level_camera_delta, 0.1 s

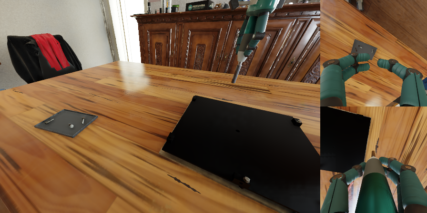R 275 49 408, 0 100 1, 23 -1 97, 24, tips 0 -22 145, 12 19 146, -12 18 146. L -349 6 208, 0 100 0, -100 0 -7, 14, tips 0 16 129, 12 -15 131, -12 -15 130. Base. Camera 1002, 0 55 84, 100 0 0

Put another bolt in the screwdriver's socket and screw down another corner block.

R500497497501500500485t500523490i500481492m500483493 L500499498500500500499t500500500i500501500m500500500 B499501498
